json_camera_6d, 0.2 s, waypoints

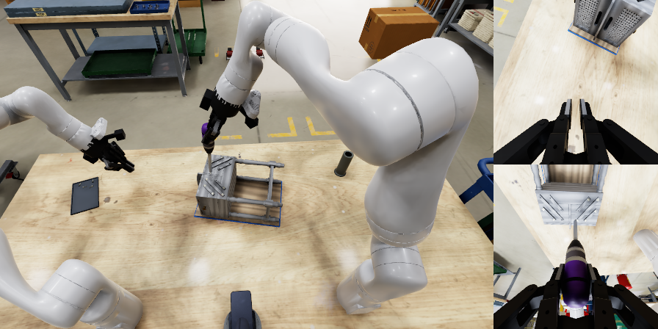R -103 -87 682, -45 54 71, -9 77 -64, 33. L -413 3 856, 49 52 70, 29 65 -70, 12. Camera 821, 0 -63 -77
{"right": {"position": [-0.103, -0.087, 0.682], "rotation": [0.887, 0.354, 0.297, -0.093, 0.766, -0.636], "gripper": 0.033}, "left": {"position": [-0.413, 0.003, 0.856], "rotation": [0.820, -0.546, -0.171, 0.291, 0.655, -0.698], "gripper": 0.012}}

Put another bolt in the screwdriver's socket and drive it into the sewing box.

{"right": {"position": [-0.103, -0.075, 0.684], "rotation": [0.903, 0.378, 0.203, -0.178, 0.761, -0.625], "gripper": 0.022}, "left": {"position": [-0.459, 0.012, 0.870], "rotation": [0.847, -0.529, -0.043, 0.361, 0.633, -0.684], "gripper": 0.012}}
